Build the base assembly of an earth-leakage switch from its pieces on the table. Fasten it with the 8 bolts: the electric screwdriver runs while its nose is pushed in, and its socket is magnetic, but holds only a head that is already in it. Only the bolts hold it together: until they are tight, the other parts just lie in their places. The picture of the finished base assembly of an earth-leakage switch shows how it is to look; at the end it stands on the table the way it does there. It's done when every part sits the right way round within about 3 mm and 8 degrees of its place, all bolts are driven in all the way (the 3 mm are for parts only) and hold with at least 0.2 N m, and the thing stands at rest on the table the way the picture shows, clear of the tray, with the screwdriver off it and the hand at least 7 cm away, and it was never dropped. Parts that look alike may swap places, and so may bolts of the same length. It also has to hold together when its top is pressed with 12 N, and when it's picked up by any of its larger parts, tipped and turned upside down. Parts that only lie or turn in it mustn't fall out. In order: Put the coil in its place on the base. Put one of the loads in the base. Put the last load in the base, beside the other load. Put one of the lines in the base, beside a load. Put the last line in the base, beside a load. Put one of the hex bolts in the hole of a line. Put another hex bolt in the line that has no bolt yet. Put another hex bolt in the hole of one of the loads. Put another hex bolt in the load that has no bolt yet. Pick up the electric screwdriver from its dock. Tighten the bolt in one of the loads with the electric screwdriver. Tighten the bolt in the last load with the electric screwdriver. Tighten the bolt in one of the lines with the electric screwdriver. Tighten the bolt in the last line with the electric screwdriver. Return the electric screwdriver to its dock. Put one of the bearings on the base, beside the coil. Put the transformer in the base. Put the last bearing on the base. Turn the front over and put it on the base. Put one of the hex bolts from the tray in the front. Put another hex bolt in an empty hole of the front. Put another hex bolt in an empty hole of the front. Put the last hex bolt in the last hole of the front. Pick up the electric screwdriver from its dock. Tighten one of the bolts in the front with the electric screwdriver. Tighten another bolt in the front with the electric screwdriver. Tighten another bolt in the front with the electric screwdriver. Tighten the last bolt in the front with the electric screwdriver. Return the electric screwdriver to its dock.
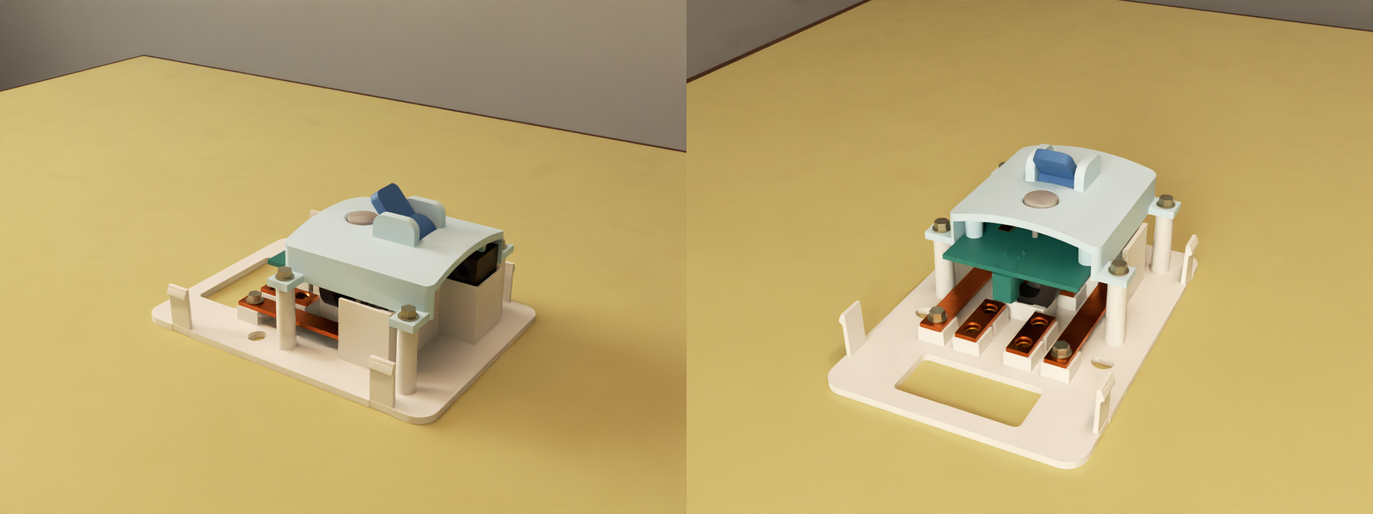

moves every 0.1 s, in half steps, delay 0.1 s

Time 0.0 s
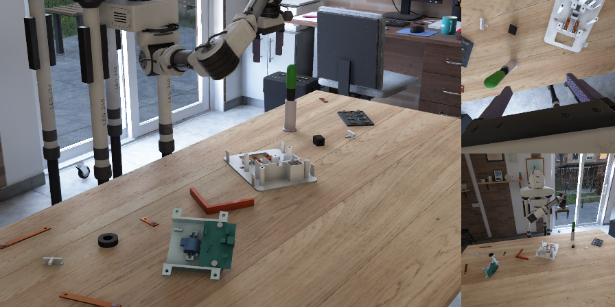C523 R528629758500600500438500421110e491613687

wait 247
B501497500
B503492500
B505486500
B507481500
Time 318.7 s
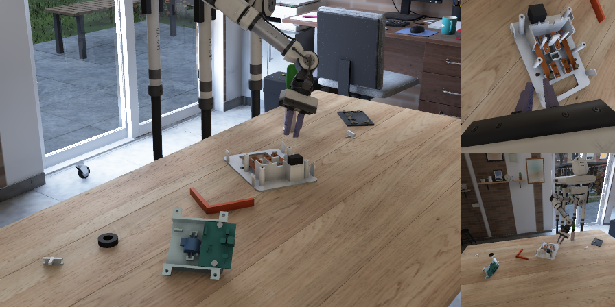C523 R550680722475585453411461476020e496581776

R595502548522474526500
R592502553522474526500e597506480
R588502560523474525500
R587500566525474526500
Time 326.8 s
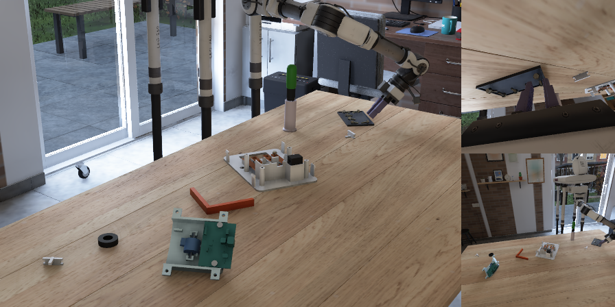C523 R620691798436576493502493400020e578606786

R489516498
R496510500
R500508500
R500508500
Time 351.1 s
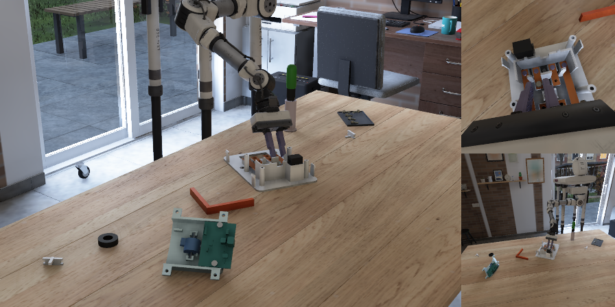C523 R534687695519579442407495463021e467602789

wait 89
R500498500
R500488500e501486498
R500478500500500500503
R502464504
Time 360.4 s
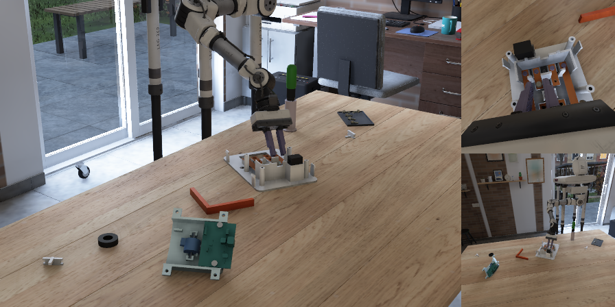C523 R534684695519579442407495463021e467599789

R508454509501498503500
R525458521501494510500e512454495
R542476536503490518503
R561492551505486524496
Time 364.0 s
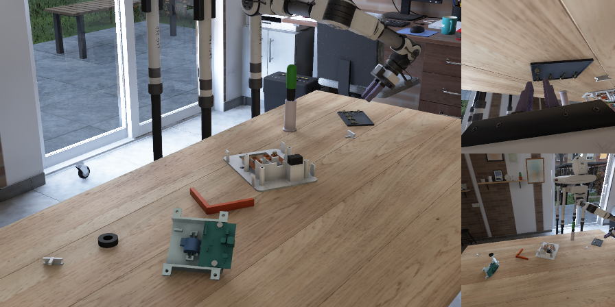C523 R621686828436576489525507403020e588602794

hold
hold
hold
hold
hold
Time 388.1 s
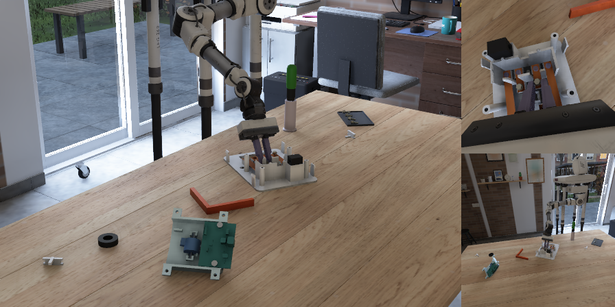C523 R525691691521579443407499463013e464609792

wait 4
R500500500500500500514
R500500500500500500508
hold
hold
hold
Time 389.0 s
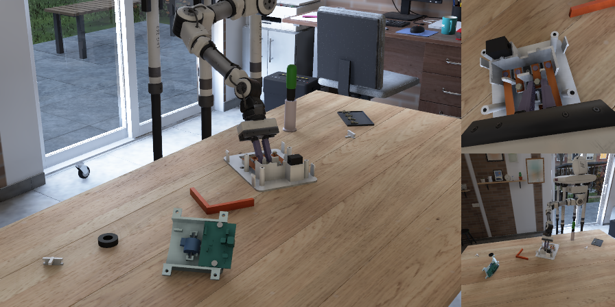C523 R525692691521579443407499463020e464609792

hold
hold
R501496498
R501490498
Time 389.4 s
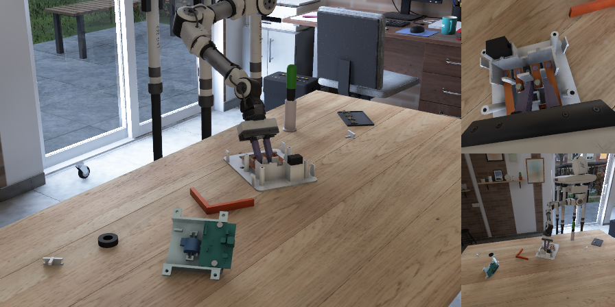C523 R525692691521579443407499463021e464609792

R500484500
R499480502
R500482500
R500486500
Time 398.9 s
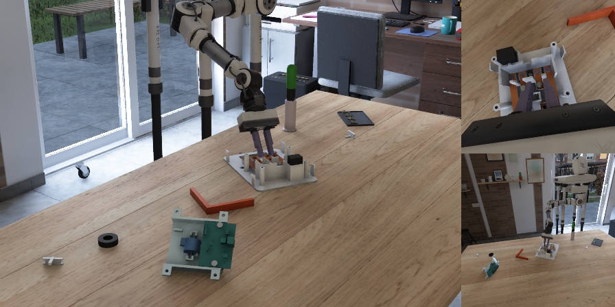C523 R525683691521579443407498463021e463604793

R503430506503502499500e492454509
R505432515504504498535
R508434526506506497500
R511438541512510495500e491448516
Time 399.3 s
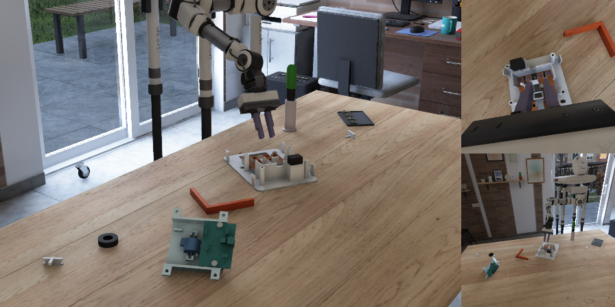C523 R525669693521580444407500464021e461595795

R516440560516516493500
R524446578520522493500
R527458594523526492500e495446525
R530464600526528492500
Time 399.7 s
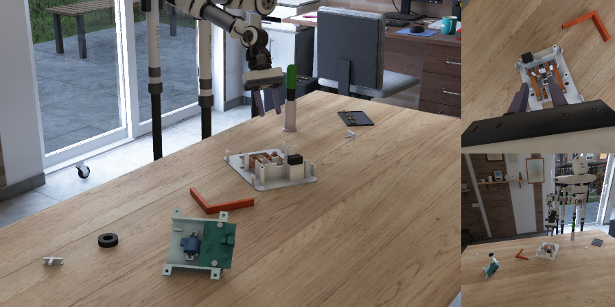C523 R528656705519585450403507476046e459584799

R530468605527530493500
R532470606527532493500e494480515
R530472605526532494500
R530472605525532496500e498490508
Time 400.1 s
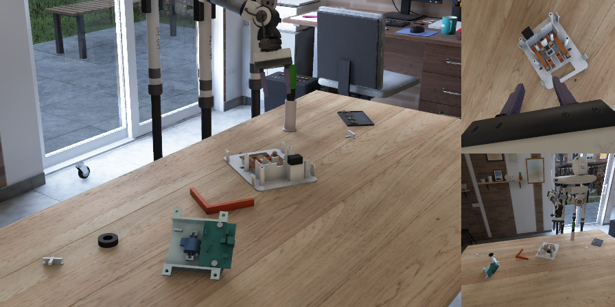C523 R535649727514592463401515500056e458575804

R529470606526532499500e496502502
R529470606526534499500
R529470606525534501500e505488499
R529472606523534500500e507500492
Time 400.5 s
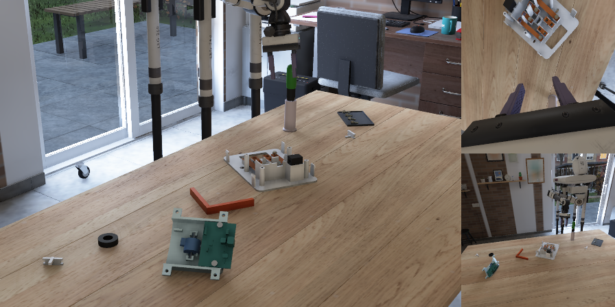C523 R542641753507598479406514530056e458572806

R529472602522534501500
R527474594521532503500e516490488
R524480583519526504500e514508483
R519488567514520503500
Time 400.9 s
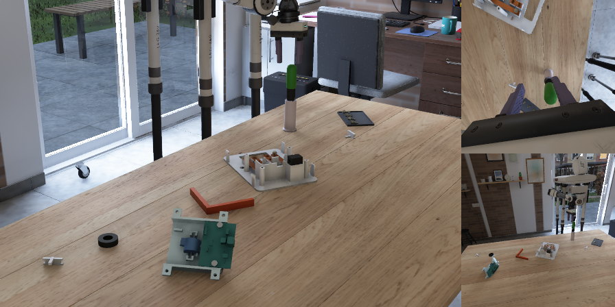C523 R547635774502600493415506553056e460571803

R515504546511516502500
R511518529508510502500
R505524515
R501518505503502499500
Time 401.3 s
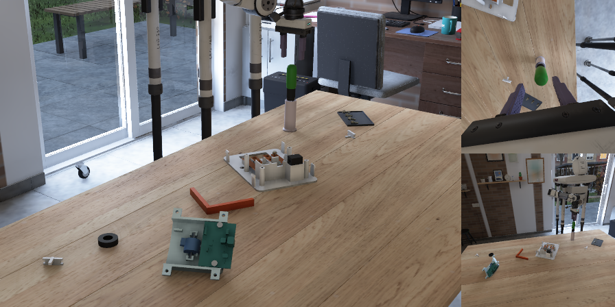C523 R550637783500600499421500561056e462572801

R499510502
hold
hold
hold
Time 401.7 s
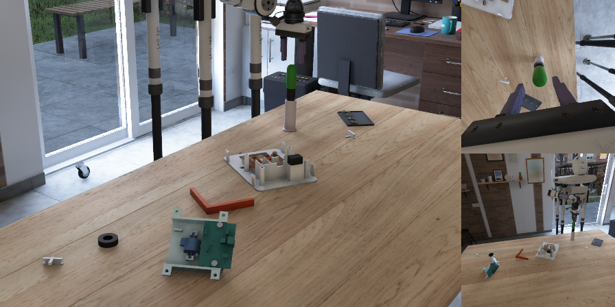C523 R550639783500600500421500562056e462573801

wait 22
R500506500
R501516503
R500528504
R497536505
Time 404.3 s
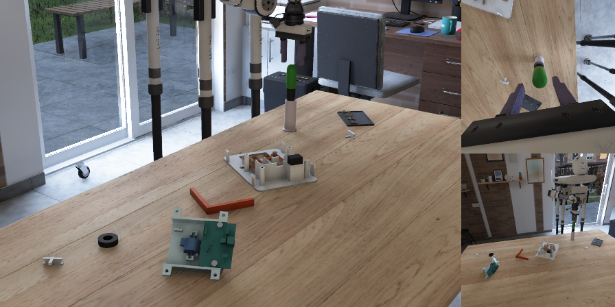C523 R550642784500600500421500562056e461574800

R498538503
R499540502
R500540500
R500538500
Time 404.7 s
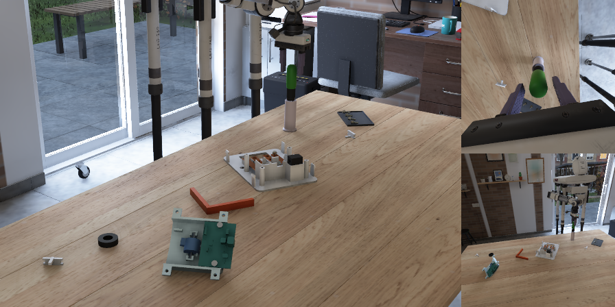C523 R550650784500600500421500562056e461577799

R500538500
R500536500
R500528500
R499520502
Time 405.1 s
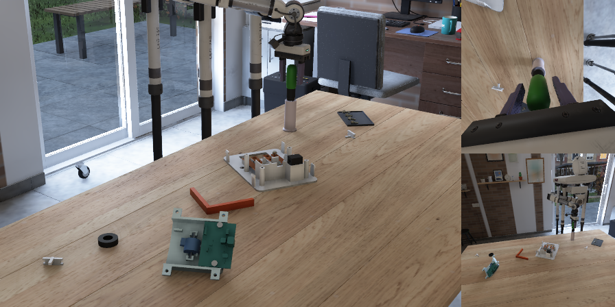C523 R550658784500600500421500562056e462581797

R500514500
R500512500
hold
R500502500
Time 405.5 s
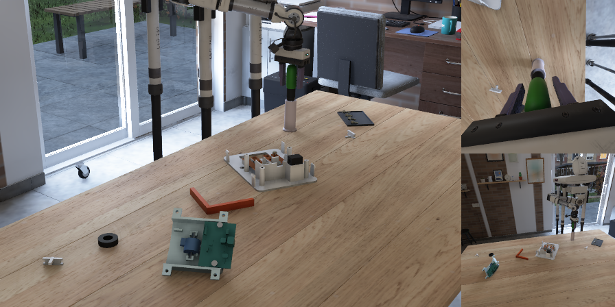C523 R550661784500600500421500562056e462583796

R500500500500500500460
R500500500500500500460
R500500500500500500460
hold
R500500500500500500460
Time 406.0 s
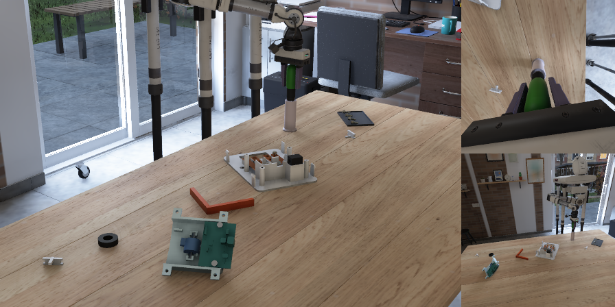C523 R550661784500600500421500562035e462584796

R500500500500500500490
R500500500500500500490
R500500500500500500490
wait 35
R500490500
R500478500
R500458500e499472509
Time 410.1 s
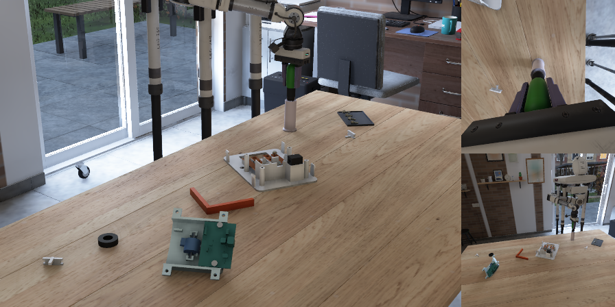C523 R550659784501600500421500562035e462583797

R500440500
R500430500
R500430500
R500432500
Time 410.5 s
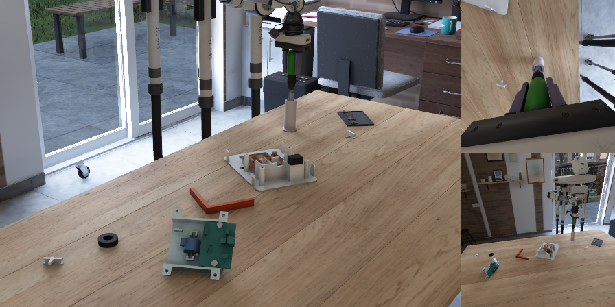C523 R550647784500600500421500562035e461577799

R499432502
R500434500e501468514
R498440496
R497456485500506500500
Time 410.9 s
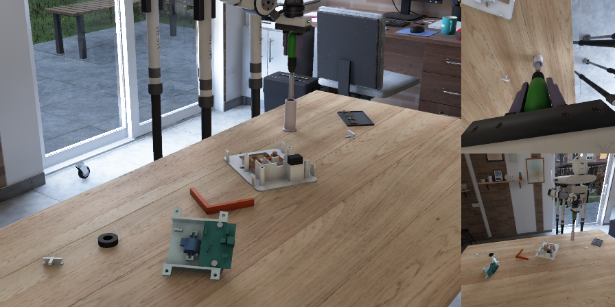C523 R550631784501600500421500562035e461570803

R494474471500512500500
R489488447500520500500e502520489
R484496427499528502500e502534480
R480500410500536500500
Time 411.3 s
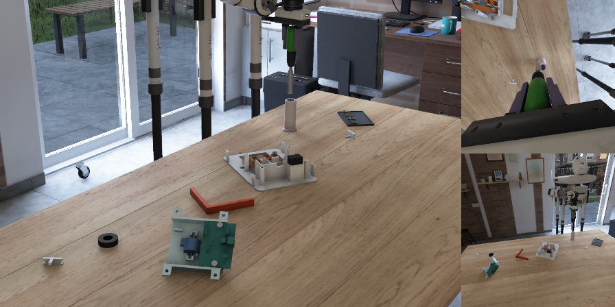C523 R547628774500600500431500572035e461573801

R477500399500540500500
R476500394500542500500
R476500389497544501500e523494481
R476498389497544501500
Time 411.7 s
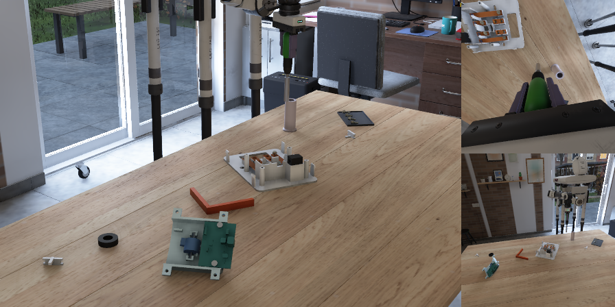C523 R542628751500600501457499590035e465574797

R475496391497542501500
R474498393498542499500e533500471
R474500393498542499500
R474498393497542501500
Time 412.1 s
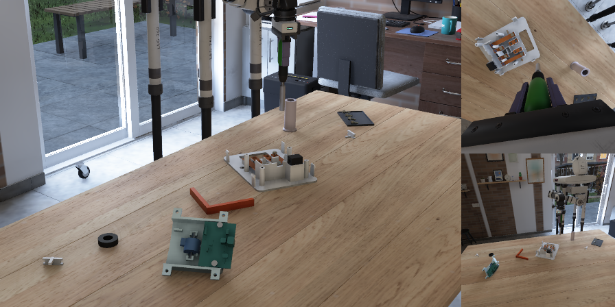C523 R537628728501600501487500599035e472575791

R476498394499542502500e551506460
R479504400499540502500
R481512413497534501500
R484522431497526501500
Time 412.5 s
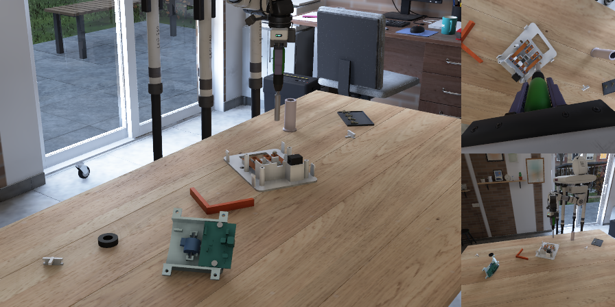C523 R532629709500600501513499599035e480576784

R489524447497520501500
R493528464498514499500e525514484
R496528475500510500500
R497528482499506502500
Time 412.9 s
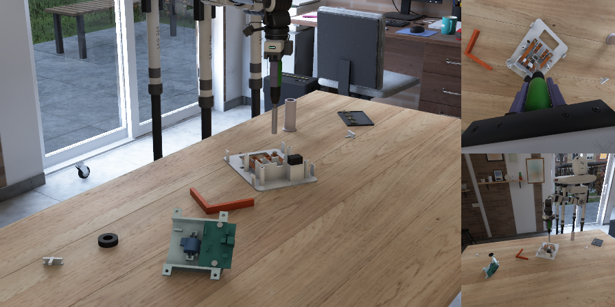C523 R530635698500600500527500596035e489581778

R499530486497506501500
R499534490
R500534493500502500500
R500532496500502500500
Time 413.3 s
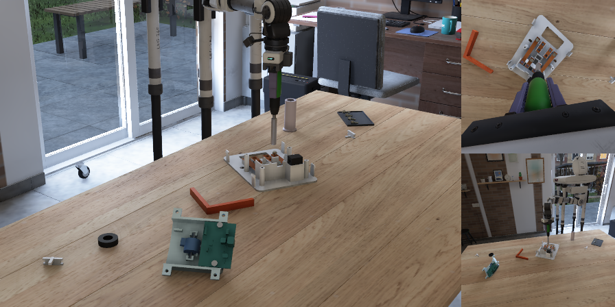C523 R530642696500600499530501595035e489585777

R499532497
R498528499
R500522500
R502510501e500500500
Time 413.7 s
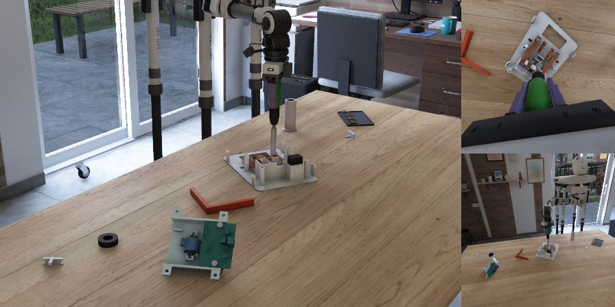C523 R530649695500600499531501595035e490589776

hold
hold
R499498502
hold
hold
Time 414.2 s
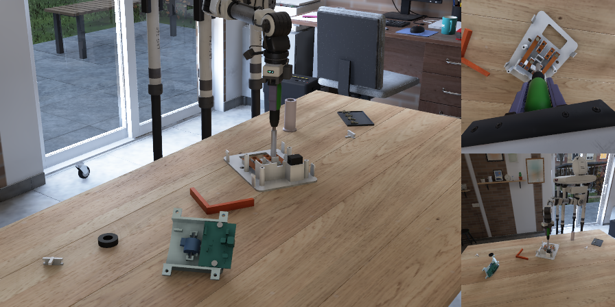C523 R530650695500600499531501595035e489589777

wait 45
R505500499
R508502498
R510504499
R510504499
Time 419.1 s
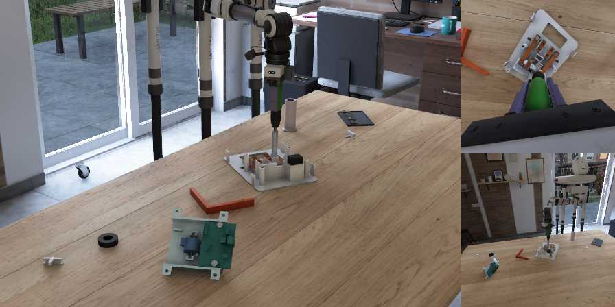C523 R531650695500600499531501595035e490589776

R511502497
R511502497
R510504499
R505506499
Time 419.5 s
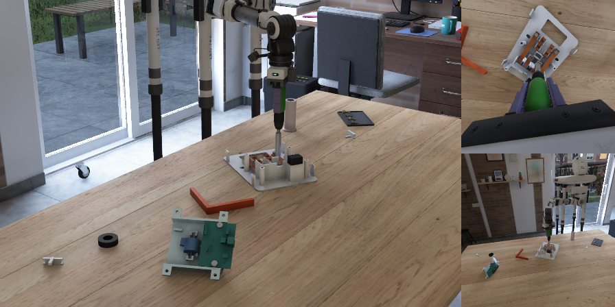C523 R533652694500600499531501595035e492590775

R503506499
R500508500
R500508500
R500506500
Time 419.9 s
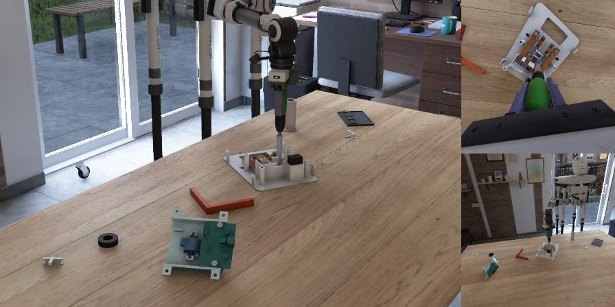C523 R534654694500600499531501595035e492591775

R500504500
R500506500
R500508500
R499504502
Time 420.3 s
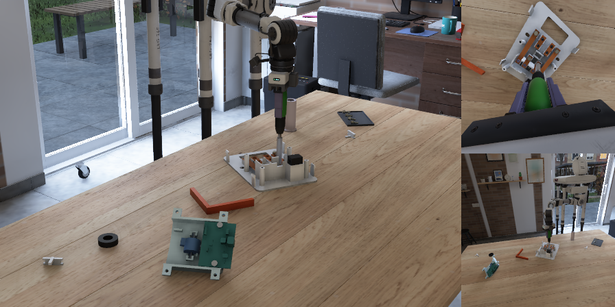C523 R534655694500600499531501595035e492592775

R499504502
hold
hold
hold
hold
